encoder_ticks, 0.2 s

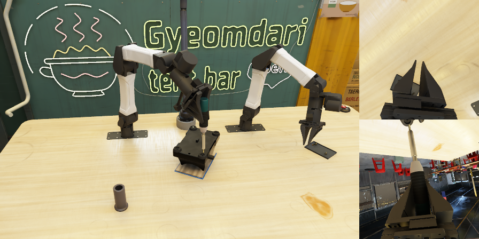R joints 41 4 84 35 90 0, 407 3 267, 63 55 -54, -66 76 0, 31. L joints -46 4 113 54 70 89, 353 457 96, 35 -13 -93, -70 -69 -17, 14. Camera 1266 -185 761, -86 10 -49, 12 99 1
2517,2090,3007,2446,3075,2051,31,1527,2091,3333,2663,2842,3057,14

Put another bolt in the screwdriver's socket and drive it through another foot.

2517,2090,3007,2446,3074,2050,21,1494,2157,3277,2674,2894,3041,15
